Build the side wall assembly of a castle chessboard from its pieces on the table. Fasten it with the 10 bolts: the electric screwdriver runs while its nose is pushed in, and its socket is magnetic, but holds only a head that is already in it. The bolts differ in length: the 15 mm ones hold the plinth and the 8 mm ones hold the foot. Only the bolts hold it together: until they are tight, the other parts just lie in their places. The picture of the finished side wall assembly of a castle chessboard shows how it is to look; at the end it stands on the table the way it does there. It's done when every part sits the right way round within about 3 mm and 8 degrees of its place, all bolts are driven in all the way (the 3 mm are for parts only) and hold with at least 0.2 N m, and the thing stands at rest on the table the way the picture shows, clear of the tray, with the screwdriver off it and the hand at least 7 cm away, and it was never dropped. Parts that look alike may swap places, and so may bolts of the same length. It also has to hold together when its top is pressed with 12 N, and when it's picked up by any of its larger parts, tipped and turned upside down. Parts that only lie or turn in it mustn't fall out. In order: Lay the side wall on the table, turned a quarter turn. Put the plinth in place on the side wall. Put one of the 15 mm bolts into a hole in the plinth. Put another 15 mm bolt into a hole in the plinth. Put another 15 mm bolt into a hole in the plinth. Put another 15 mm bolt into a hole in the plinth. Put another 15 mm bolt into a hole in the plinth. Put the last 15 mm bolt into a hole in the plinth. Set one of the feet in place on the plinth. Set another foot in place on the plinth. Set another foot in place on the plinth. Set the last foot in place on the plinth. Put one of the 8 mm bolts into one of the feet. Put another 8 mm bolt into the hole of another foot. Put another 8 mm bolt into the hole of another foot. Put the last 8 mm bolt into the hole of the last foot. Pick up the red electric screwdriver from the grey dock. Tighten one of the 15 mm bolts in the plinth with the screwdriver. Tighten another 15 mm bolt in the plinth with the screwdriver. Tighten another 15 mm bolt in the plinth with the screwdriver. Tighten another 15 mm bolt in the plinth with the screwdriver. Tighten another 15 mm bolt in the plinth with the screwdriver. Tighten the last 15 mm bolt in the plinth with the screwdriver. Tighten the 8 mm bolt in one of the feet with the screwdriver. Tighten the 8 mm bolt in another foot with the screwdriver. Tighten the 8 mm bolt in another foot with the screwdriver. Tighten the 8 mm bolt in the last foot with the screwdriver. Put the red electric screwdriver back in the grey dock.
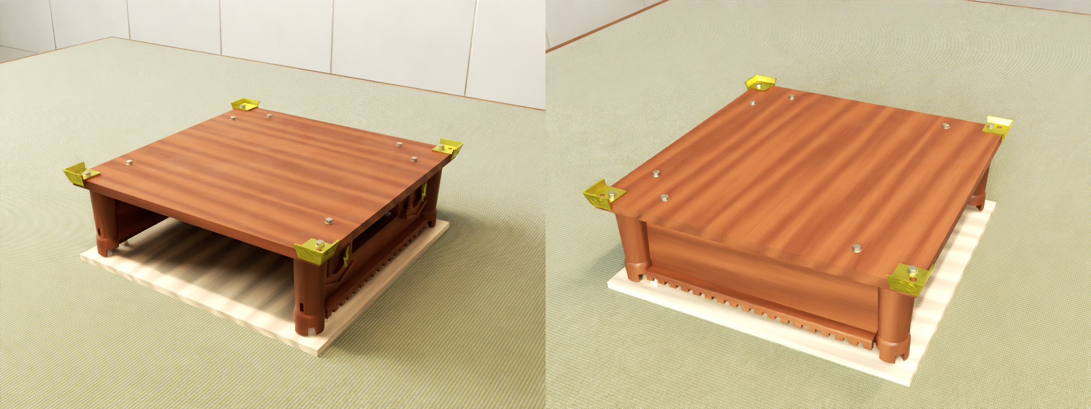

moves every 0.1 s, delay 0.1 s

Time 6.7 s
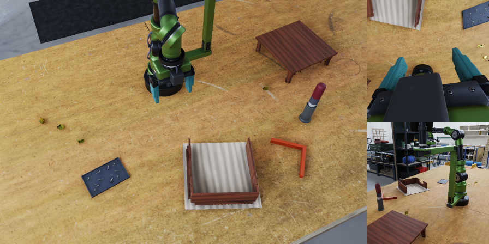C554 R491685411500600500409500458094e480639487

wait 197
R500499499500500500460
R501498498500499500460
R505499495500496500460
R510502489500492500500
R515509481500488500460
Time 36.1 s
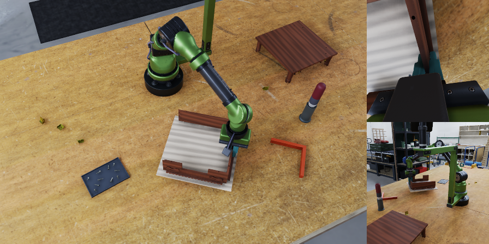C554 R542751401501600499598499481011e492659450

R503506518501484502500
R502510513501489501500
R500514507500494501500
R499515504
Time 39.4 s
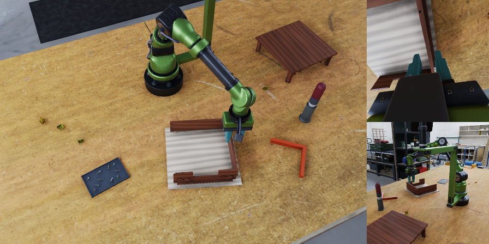C554 R544744410500600500600500508030e490653456

hold
hold
R500500500
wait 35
R500499501500500500503
R501497502500501500500
R502494506500504502500
R504489513500510504500
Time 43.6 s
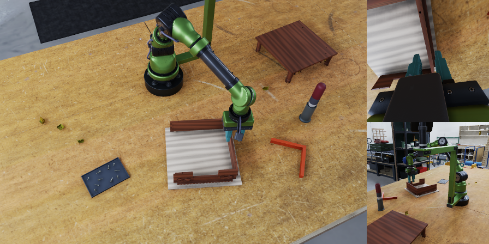C554 R544743410499600500600501508030e490653456

R507487522501517507500
R510487531502523510500
R512488538503528512500
R514489544504530513500
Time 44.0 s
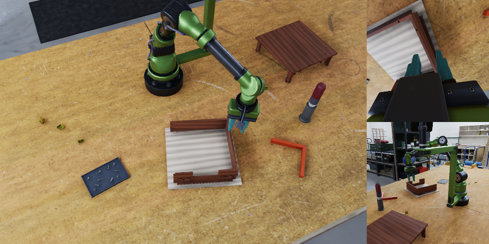C554 R547738420490599502598510484033e495651461

R515491547506531513500
R514494548508531512500
R514494549509532511500
R516494549510532510500
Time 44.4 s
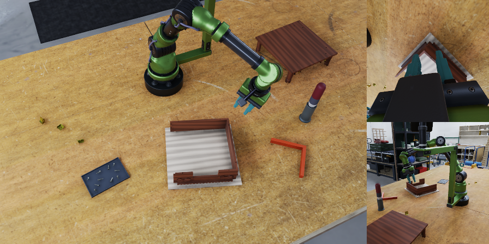C554 R552734440476595518577530444033e503652464

R517493548511531509500
R518494547512531507500
R519495547513532505500
R520495546514532504500
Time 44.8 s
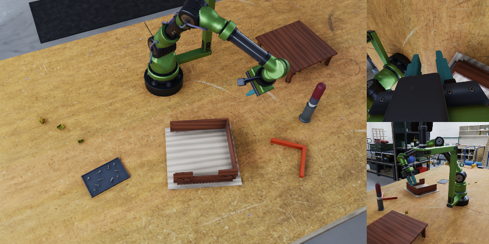C554 R559731461478587544539549422033e506652465

R521496546514531502500
R522497546514531500500
R522498545514532499500
R522498544514532497500
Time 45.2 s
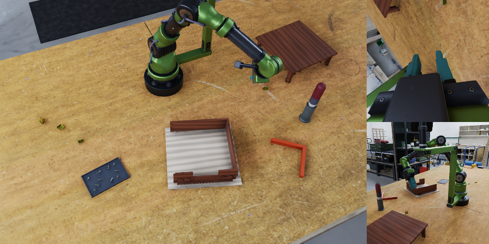C554 R568729481500575566500566425033e504650469

R521498542513531495500
R520499538511529495500
R518500534510526494500
R517500531508524494500
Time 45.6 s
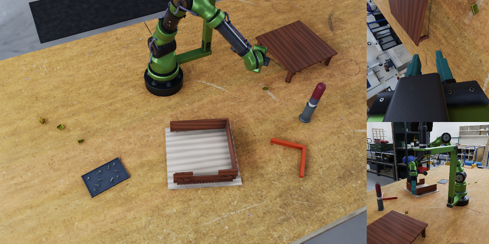C554 R577728500535560572473580446033e499645477

R515501526506522494500
R513502522505520494500
R511502519505517494500
R510503518504516494500
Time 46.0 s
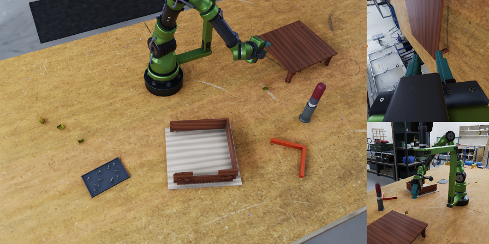C554 R584728512562548562466588466033e497642483

R509505516503514495500
R508508513503512496500
R506508509502510497500
R503507505501507498500
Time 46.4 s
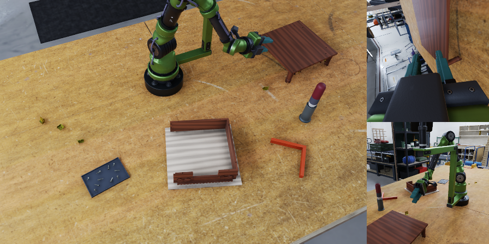C554 R588731520577539550467592478033e501643485

R502505502
hold
hold
hold
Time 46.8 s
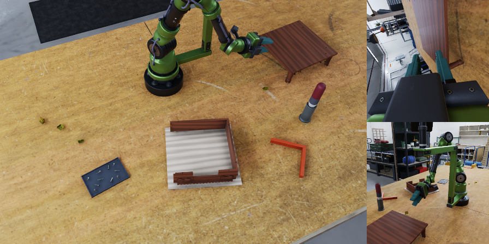C554 R589733521581538546467593481033e504644484

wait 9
R500501500500501499500
R501503501501501498500
R503508503503500496500
R506515505505499492500
